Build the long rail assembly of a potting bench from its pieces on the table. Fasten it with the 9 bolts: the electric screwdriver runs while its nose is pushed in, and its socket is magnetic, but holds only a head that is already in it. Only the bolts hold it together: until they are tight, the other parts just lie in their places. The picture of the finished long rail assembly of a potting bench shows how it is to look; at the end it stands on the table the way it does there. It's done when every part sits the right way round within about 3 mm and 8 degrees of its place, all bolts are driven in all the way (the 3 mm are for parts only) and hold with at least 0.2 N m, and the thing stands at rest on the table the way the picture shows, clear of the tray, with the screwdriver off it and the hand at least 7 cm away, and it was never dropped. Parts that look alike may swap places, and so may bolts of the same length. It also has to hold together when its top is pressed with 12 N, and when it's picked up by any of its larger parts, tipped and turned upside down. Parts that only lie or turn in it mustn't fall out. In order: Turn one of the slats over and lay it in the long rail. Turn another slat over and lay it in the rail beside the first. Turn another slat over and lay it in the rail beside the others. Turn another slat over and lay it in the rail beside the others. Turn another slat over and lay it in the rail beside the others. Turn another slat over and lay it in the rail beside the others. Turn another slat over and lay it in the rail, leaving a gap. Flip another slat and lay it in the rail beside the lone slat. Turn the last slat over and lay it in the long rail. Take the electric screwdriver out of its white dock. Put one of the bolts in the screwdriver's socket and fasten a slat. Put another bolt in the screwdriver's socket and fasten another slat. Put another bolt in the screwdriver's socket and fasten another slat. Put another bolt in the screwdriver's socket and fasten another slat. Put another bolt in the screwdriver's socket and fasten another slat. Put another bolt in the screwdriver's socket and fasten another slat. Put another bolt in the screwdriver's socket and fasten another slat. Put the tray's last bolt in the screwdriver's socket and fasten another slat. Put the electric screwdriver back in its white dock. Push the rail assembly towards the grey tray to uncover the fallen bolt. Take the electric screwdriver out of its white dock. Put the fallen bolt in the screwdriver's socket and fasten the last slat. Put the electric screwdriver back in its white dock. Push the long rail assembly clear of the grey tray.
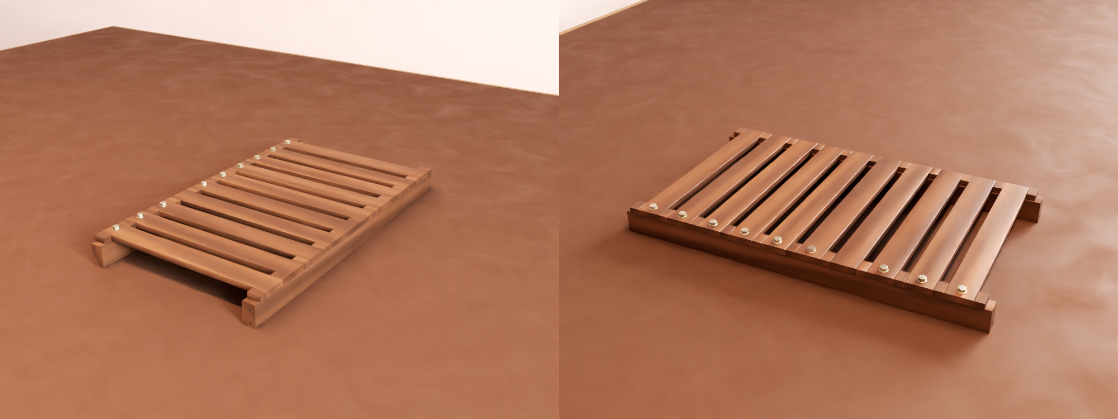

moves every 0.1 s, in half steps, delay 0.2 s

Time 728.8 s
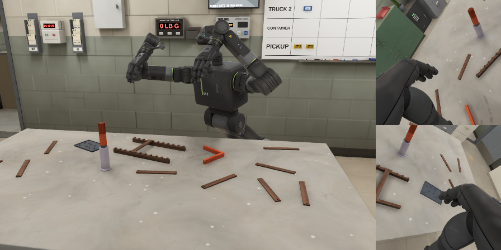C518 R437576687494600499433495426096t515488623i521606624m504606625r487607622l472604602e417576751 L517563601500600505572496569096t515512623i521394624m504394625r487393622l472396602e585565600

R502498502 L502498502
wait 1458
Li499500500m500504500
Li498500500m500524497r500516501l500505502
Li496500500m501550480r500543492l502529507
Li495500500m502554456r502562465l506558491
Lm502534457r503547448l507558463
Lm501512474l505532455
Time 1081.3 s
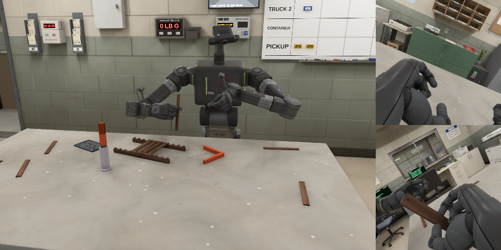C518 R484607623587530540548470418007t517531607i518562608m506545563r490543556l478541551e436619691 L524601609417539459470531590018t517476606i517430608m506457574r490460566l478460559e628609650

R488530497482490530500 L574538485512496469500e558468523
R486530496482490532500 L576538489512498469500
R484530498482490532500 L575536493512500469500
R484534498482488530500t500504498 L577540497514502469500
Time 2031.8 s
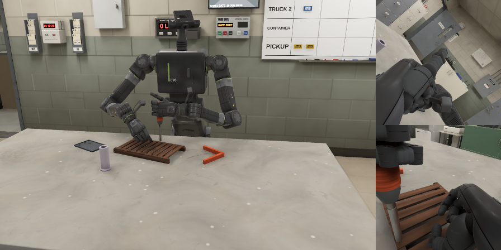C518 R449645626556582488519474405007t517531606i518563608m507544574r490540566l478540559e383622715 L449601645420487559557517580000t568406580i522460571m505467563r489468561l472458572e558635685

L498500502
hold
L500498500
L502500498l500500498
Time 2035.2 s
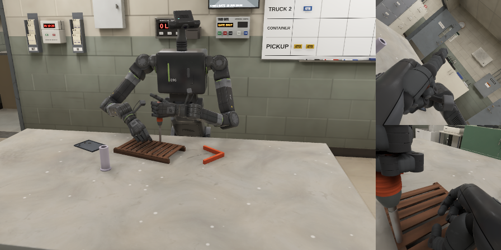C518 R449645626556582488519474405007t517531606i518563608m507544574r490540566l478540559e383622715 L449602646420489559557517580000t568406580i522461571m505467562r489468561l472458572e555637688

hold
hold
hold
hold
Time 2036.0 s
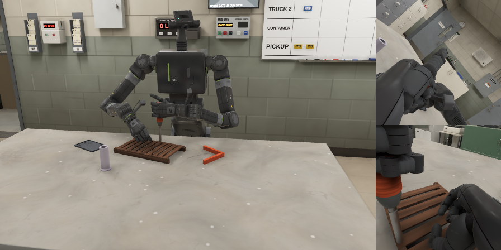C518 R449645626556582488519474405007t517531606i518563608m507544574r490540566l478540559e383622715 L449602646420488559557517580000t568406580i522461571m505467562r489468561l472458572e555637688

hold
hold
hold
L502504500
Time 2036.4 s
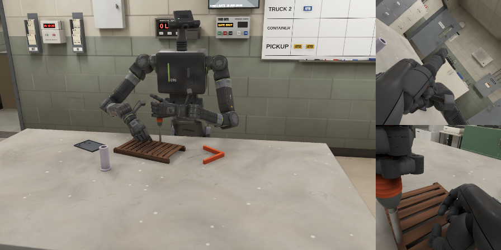C518 R449645626556582488519474405007t517531606i518563608m507544574r490540566l478540559e383622715 L449603646420489559557517580000t568406580i522461571m505467562r489468561l472458572e555637688

hold
hold
hold
hold
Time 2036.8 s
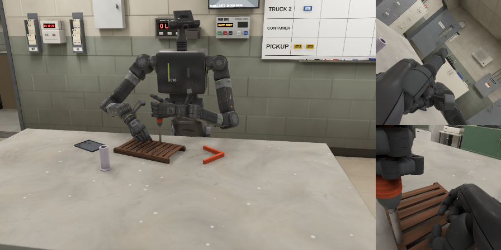C518 R449645626556582488519474405007t517531606i518563608m507544574r490540566l478540559e383622715 L449603646420489559557517580000t568406580i522461571m505467562r489468561l472458572e555637688

L502504500
hold
hold
hold
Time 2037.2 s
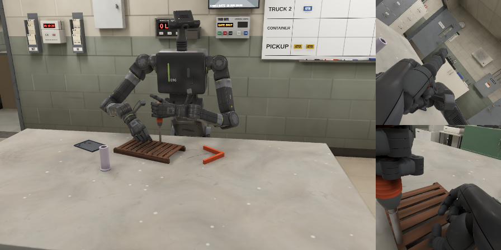C518 R449645626556582488519474405007t517531606i518563608m507544574r490540566l478540559e383622715 L449603646420489559557517580000t568406580i522461571m505467562r489468561l472458572e555637688

L502504498
hold
hold
hold
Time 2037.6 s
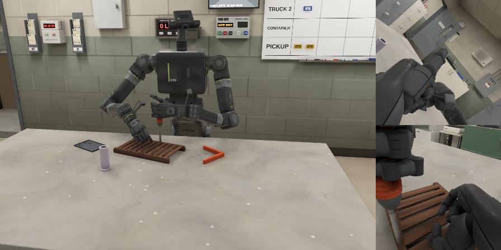C518 R449645626556582488519474405007t517531606i518563608m507544574r490540566l478540559e383622715 L449603646420489559557517580000t568406580i522461571m505467562r489468561l472458572e555637688

hold
hold
hold
hold
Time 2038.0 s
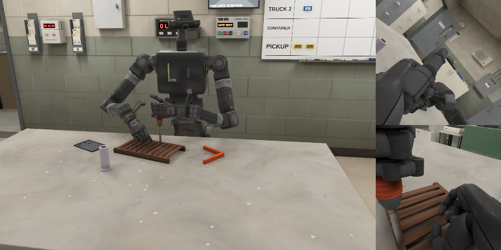C518 R449645626556582488519474405007t517531606i518563608m507544574r490540566l478540559e383622715 L449603646420488559557517580000t568406580i522461571m505467562r489468561l472458572e555637688

hold
hold
Le476510519
hold
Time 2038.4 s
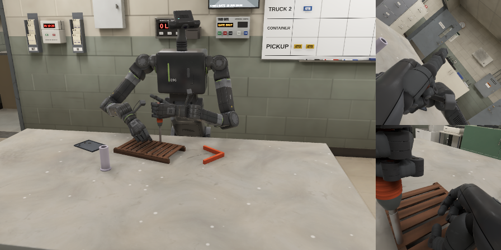C518 R449645626556582488519474405007t517531606i518563608m507544574r490540566l478540559e383622715 L449603646420489559557517580000t568406580i522461571m505467562r489468561l472458572e555637688

hold
hold
hold
hold
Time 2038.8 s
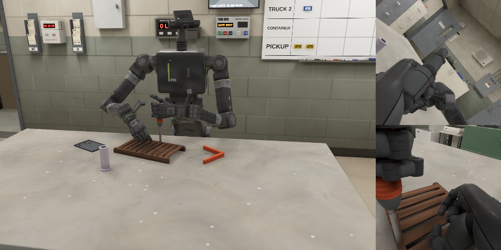C518 R449645626556582488519474405007t517531606i518563608m507544574r490540566l478540559e383622715 L449603646420489559557517580000t568406580i522461571m505467562r489468561l472458572e552638690

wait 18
R500502500
R500512498500500502500 L502502500e508498497
R500522498 Le513496491
R502526498 L502500500e515494490
R500526500 L502500500
R502518500 L502498500
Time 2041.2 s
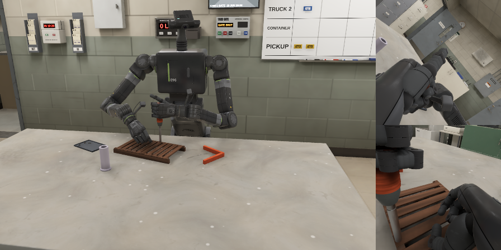C518 R449647625556582488519474405007t517531606i518563608m507544574r490540566l478540559e384622715 L449603646420489559557517580000t568406580i522461571m505467562r489468561l472458572e554638689

R502510500
L502498500
L502496500
L502494500e505496495
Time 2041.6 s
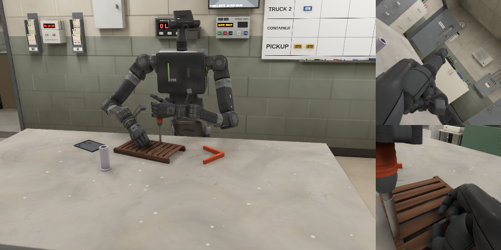C518 R449651625556582488519474405007t518531606i518563608m507544574r490540566l478540559e384623715 L449603646420489559557517580000t568406580i522461571m505467562r489468561l472458572e555637688

L502488500
Rt498500501 L502482500
R502500502 L502478500
R500492502500500500500 L502480500
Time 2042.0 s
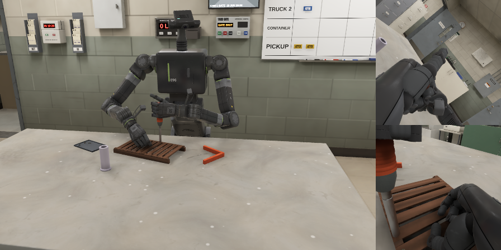C518 R449651625556582489519474405007t519532606i518563608m507544574r490540566l478540559e384623715 L449602645420488559557517580000t568406580i521461571m505467562r489469561l472458572e555637688

R500482502t498499501 L502484502498500498500l500500498
R500468500t499499500 L502486502
R502466498 L500488500
R502476500t501500500
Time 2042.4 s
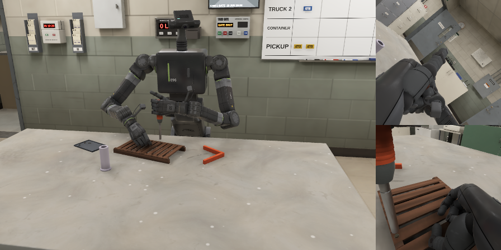C518 R449649625556582489519474405007t517531607i518563608m507544574r490540566l478540559e384623715 L449598645420488559557517580000t568406580i521461571m505467562r489469561l472459572e556636686

R502490500t501500500
hold
hold
hold
hold
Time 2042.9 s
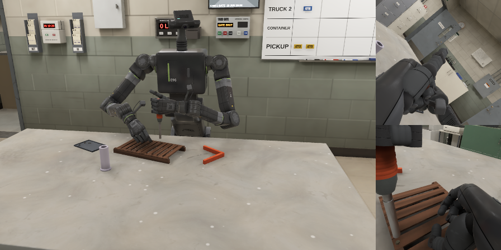C518 R449645625556582489519474405007t518531607i518563608m507544574r490540566l478540559e383621714 L449598645420488559557517580000t568406580i521461571m505467562r489469561l472459572e556635685

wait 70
R502494502 L502488502
R502486502 L502472504m500497495
R496484504500504502500 L504464500500500500500
R483490508502510502500 L507474491502498500500
R467498510505516505500 L511486475504496498500
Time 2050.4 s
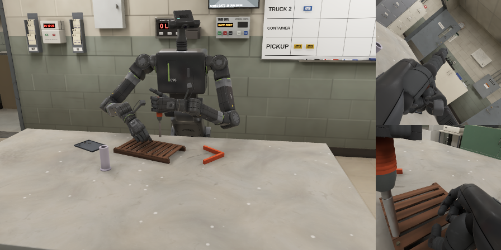C518 R449644625556582489519474405007t518531607i518563608m507544574r490540566l478540559e383621714 L448594645420488559557517580000t568406580i521461571m505467562r489469561l472459571e556635684

R448500512507526507500 L513488461508494499500
R438500513507532509500 L516484450512492499500
R436498517509534511500 L521480440516490500500
R438498517509534511500t500501500i500499500 L524480436516490500500
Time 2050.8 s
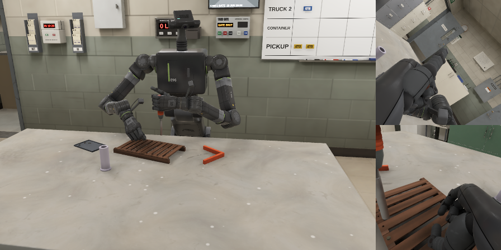C518 R441643627550585484505478402007t518531607i518563608m507544574r490540566l478540559e381621718 L450591639419485556555513583000t568406580i521461571m505467561r489469561l472459571e556633681

R434500516509536511500 L524480434516488500500
R434500516509536509500 L524482434514488500500
R431498518509536511500 L522482434514490498500
R435498519509534511500 L522480436516490498500
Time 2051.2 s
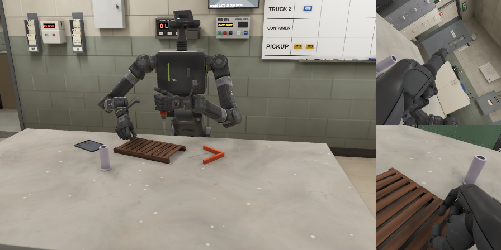C518 R428643631539589478482484403006t518532607i518562608m507544574r490540566l478540559e378620725 L454587625415479548548502588000t568406580i521461571m505467561r489469561l472459571e557630676

R438498515509534511500 L520480436516488500500
R436498513509534511500i500499500 L522480436516488500500r500498496
R434498514509534509500 L521482440516490500500
R432500516509534509500e489490507 L523482438516490498500
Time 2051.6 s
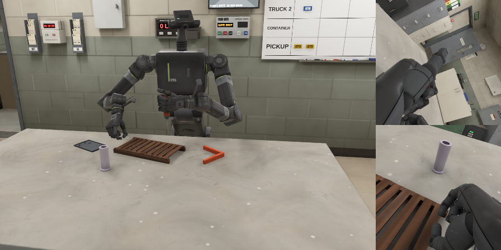C518 R415643634527593475459488410006t518532607i518562608m507544574r490540566l478540559e376619729 L458583611411474538542492591000t568406580i521461571m505467561r489469561l472459571e557625670

R432500516509536511500 L521482438516488498500
R434498516509534511500t500501500 L521480438514488500500
R436500517509534511500 L522480436516488500500
R436500517509534511500 L520480436516490498500
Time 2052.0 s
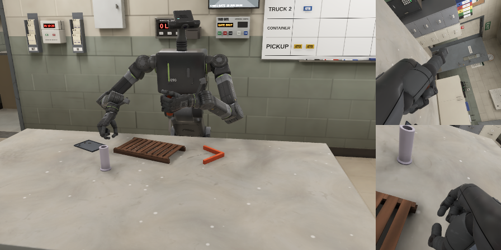C518 R401643636514596476438490422005t518532607i518561608m507544574r490540566l478540559e374618731 L462580597409470528535481592000t568406580i521461570m505467561r489469560l472459571e557620665

R436498515509536511500 L520482436516490498500
R434498514509536511500i500499500 L522480434516490500500e500460470
R432500514509536511500 L524480436516488500500
R432500516509534511500 L524478436516488498500
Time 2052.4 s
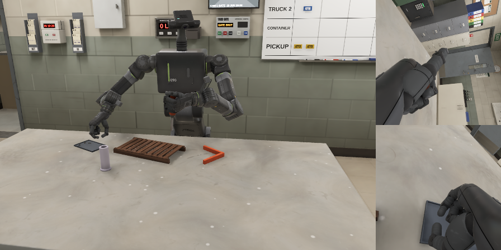C518 R388644639501598480421489440004t518533607i518561608m507544574r490540566l478540559e374617730 L466576583407467518528470591000t568406580i521461570m505467561r489469560l472459571e556613659

R432498516509536509500e496492483 L522480436516488498500
R432498514509536509500t500501500 L520480436516490498500
R432498512509536511500 L520480434516490498500
R434500510509534511500 L521478438516488500500
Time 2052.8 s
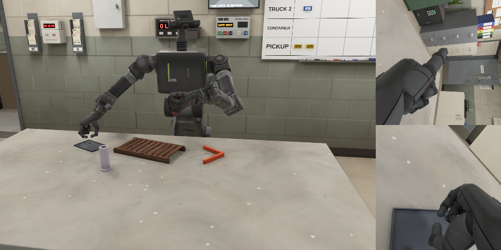C518 R374644641491599488409486461004t518533607i518560608m507544574r490540566l478540559e374617728 L470572568406466507521459589000t568406580i521461570m505467561r489469560l472459571e555605653

R434500512509534511500 L521480444516488500500
R442498511507530509500 L517482456512492499500
R457498509505522507500 L512486469508494499500
R473498505504514504500 L508490481506496499500
